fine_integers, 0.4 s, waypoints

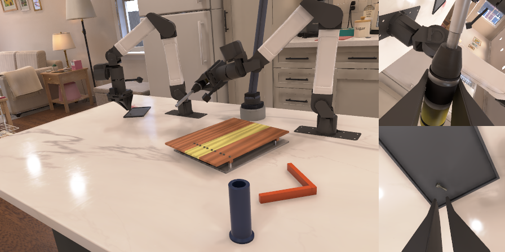R 181 -532 39, 2 -1 -100, -18 98 -1, 11. L 145 -143 159, -24 -93 -26, 30 -33 89, 31. Camera 1110 585 411, -73 -60 -32, -61 79 -10
18129,-53173,3942,-2862,31111,-164,1099,14538,-14316,15889,18541,1219,-4483,3136

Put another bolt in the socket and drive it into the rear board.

18326,-53178,4152,-12191,28785,-315,1399,14594,-14303,15940,18530,1278,-4524,2647
